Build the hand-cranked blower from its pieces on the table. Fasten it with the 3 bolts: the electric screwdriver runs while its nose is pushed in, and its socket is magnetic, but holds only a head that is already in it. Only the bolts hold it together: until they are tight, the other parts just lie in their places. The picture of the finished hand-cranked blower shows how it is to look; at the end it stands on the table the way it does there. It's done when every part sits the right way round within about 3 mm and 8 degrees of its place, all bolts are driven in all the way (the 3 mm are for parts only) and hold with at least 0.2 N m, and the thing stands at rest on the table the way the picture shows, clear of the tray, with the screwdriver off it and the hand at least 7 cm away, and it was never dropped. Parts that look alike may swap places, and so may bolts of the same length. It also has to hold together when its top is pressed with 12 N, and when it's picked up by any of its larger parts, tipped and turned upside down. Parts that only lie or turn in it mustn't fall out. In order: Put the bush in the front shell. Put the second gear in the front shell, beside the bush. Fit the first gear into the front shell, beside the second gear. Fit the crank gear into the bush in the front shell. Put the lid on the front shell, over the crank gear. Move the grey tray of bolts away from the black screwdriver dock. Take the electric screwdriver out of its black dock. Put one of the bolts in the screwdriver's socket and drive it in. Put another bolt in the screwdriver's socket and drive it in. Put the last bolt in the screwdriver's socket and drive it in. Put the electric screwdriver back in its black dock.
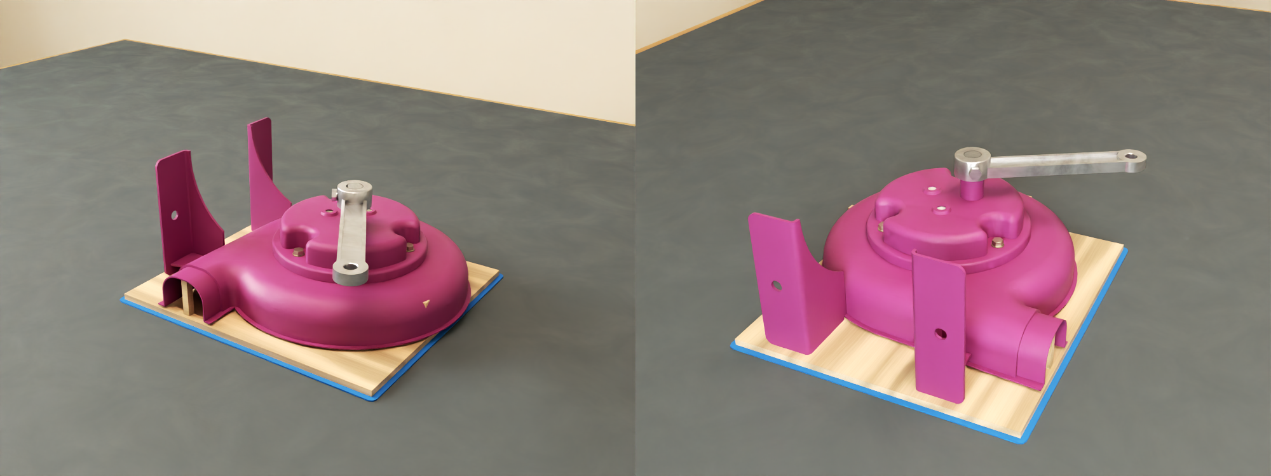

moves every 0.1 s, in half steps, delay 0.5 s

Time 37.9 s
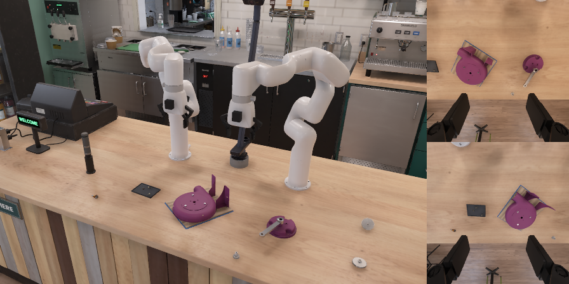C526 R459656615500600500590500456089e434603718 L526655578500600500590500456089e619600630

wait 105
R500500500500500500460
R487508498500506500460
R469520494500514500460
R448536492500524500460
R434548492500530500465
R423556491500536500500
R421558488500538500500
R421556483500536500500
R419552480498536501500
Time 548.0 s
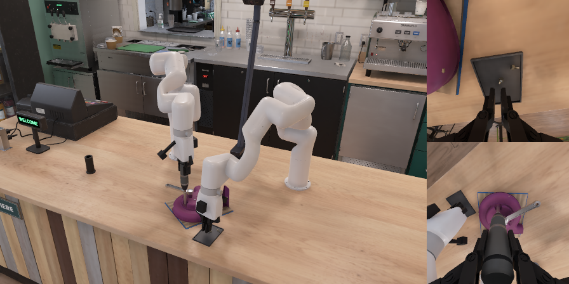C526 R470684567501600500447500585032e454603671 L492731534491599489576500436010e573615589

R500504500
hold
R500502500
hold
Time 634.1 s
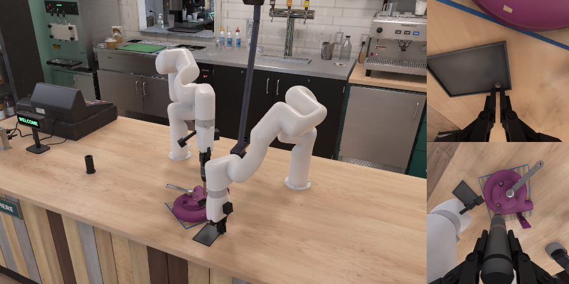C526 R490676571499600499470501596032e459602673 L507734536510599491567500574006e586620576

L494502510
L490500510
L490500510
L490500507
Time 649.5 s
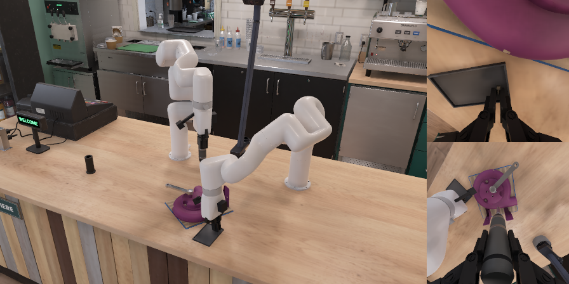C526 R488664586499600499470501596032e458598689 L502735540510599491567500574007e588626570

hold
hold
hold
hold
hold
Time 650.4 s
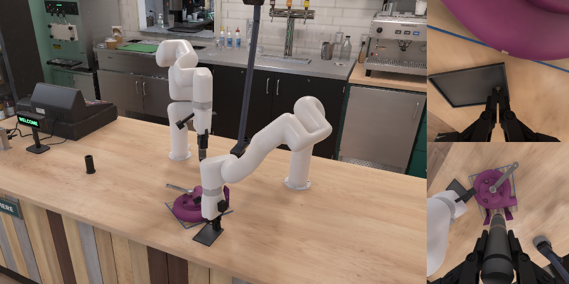C526 R488664586499600499470501596032e458598689 L502735540510599491567500574003e588626570

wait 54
L500500500
L500486500
L500464500
L499452503504502503500
L501456511511502503500
L510468519520504508500
L513474529529506512500
L517484532534506513500
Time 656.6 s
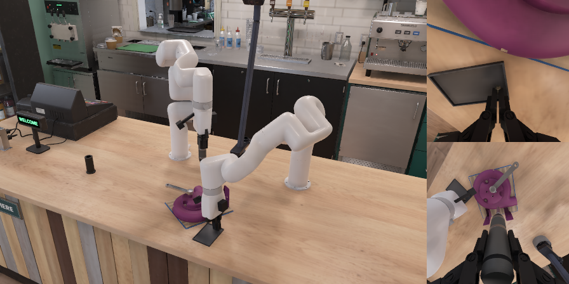C526 R488664586499600499470501596032e458598689 L502731540510599491567500574003e589624571

L514486535535508515500
R504488491500496500500 L515486533536508517500
R509472479500490500500 L514486531537506519500
R517452468500484500500 L511486528537506519500e548542472
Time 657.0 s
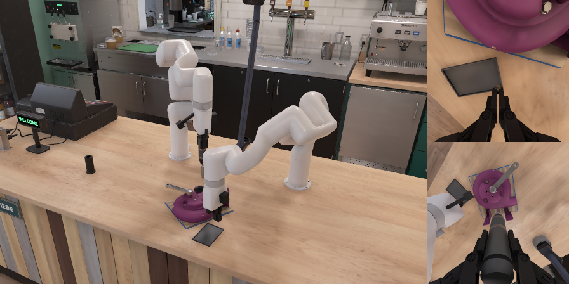C526 R488664586499600499470501596032e458598689 L504723544504600504570495572003e596622572

R523438458500478500500 L506486528536508517500
R529426448500474500500 L505486527534506518500
R531420443500472500500 L505484527535506520500
R532422445500472500500 L504484525535506520500
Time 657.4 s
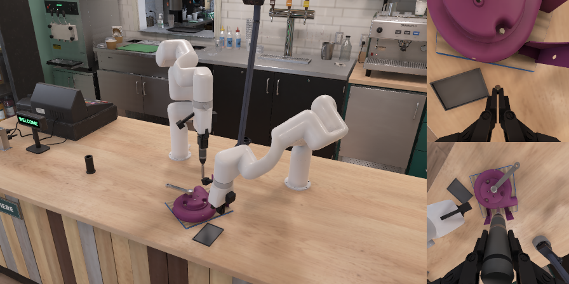C526 R489661584499600499467501594032e458599687 L507720551492595529575486565003e607626568

R526428450500474500500 L502484521534506521500
R517466464498482501500 L500484518532506522500
R508512480498490501500 L500484516532504522500
R502538492500496500500 L495484516534504521500
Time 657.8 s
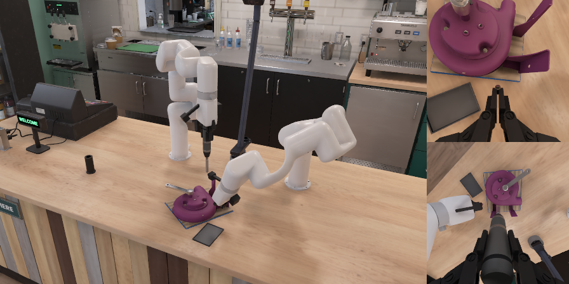C526 R495647573499600499450501587032e460603673 L509717557482583552580481557003e615635563

R496538497 L493484513534504521500
R498520501 L492484511532502522500
R498508501 L490484510533502523500e507568487
L487484509533502523500
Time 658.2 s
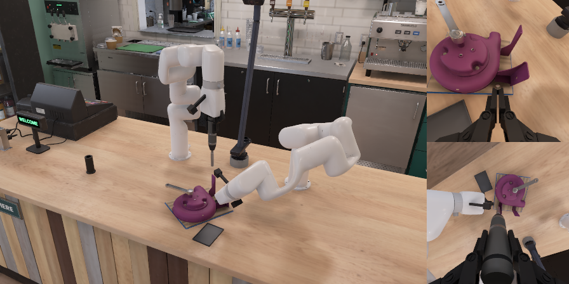C526 R499640566499600498438501579032e464609661 L509713562473565571585482549003e621646559

L487482505530502522500
L484482504530500522500
L483484502531498524500
L484484504531500524500
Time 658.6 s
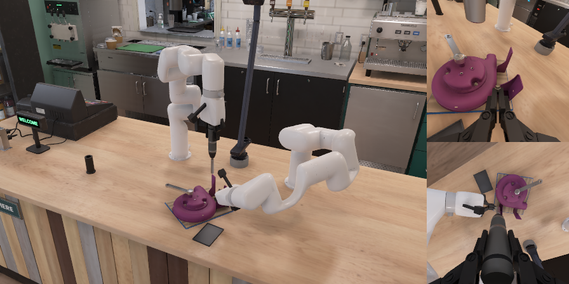C526 R498646565499600499438501579032e463607663 L507709564465540585589485543003e622660555

L484482500531498524500
L483484498530498522500
L480488497529498521500
L484488500524498519500
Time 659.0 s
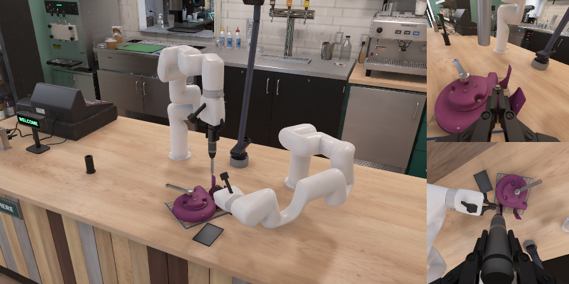C526 R498646565499600498438501579032e463607663 L504706565461514591591491540003e621673554

L489492497518498513500
L495494498510498506500
Le497500499
hold
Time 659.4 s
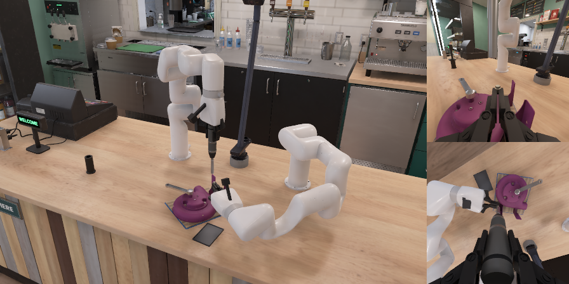C526 R498646565499600498438501579032e463607663 L500702565460487591592498540003e617685554

hold
L498500501500500500500
hold
L500500500
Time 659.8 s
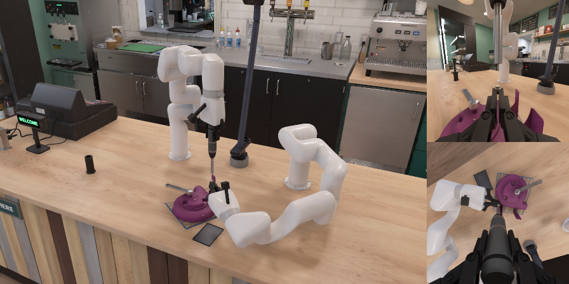C526 R498646565499600498438501579032e463607663 L498701565460476588591500541003e616689555

hold
hold
hold
hold
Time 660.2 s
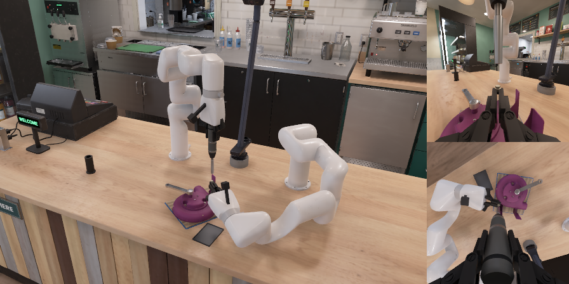C526 R498646565499600498438501579032e463607663 L498701565460476588591500541003e616689555

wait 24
R500502500
R500510500
R500518500
R500524500
R500524500
R500522500
R500514500
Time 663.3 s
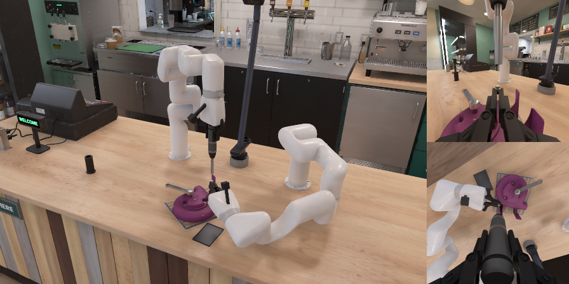C526 R498647565499600498438501579032e463607663 L498701565460476588591500541003e616689555

R500506500 L500498500
hold
hold
hold
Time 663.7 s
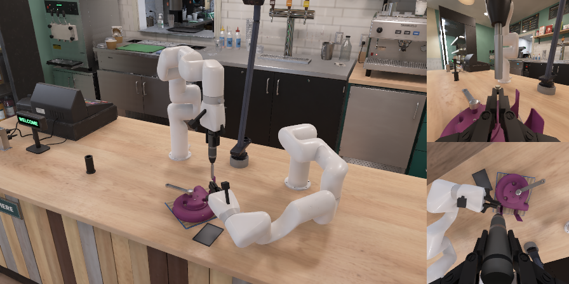C526 R498653565499600499438501579032e462606665 L498701565460476588591500541003e616689555

hold
hold
hold
hold
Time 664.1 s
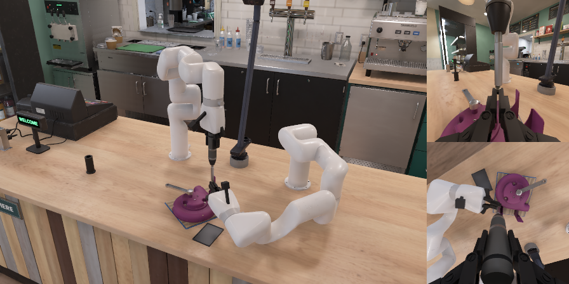C526 R498654565499600498438501579032e462606665 L498701565460476588591500541003e616689555

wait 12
R500500500
R500504500
R499504503
R498502501
hold
hold
hold
hold
hold
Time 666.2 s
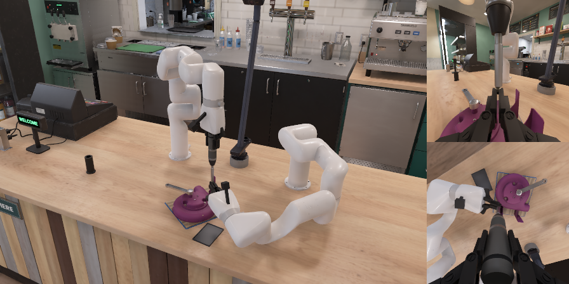C526 R498654566499600498438501579032e462606666 L498701565460476588591500541003e616689555

hold
hold
L500498500501500502500
hold
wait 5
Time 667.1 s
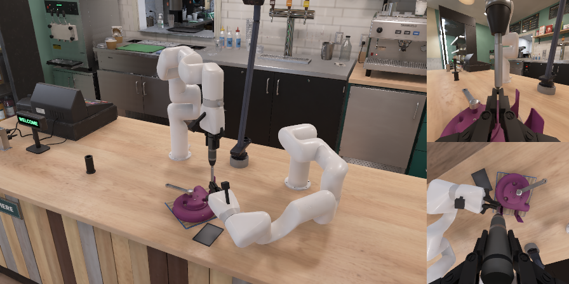C526 R498654565500600498438501579032e462606665 L498701564460476588591500542003e616689555

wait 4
R501500502500506500500
R499500503500520500500
R499502503500530500500
R497502499500532500500
R499502498501532502500
R499502498501532502500
R501502497500534500500
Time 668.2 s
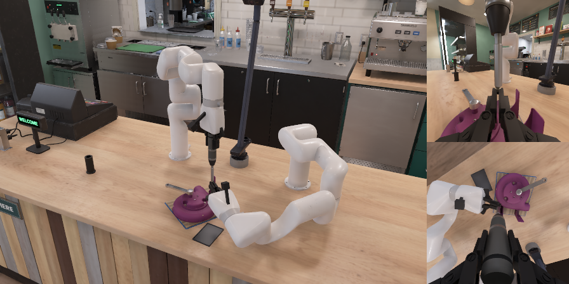C526 R498654566500600498444501583032e462606666 L498701565460476588591501541003e616689555

R499500498500534500500
R500500500500532500500
R501500502500532500500
R501502502500528500500
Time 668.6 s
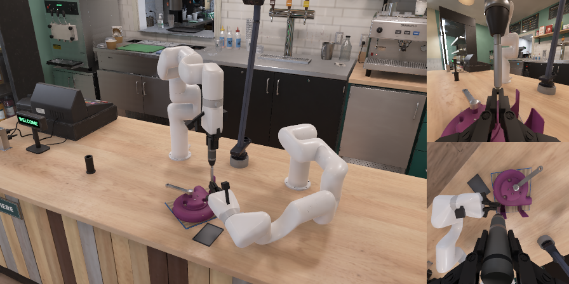C526 R498654565499600498465501594032e462606665 L498701564460476588591500542003e616689555

hold
R500498500 L500500500
R499498498500500500500
hold
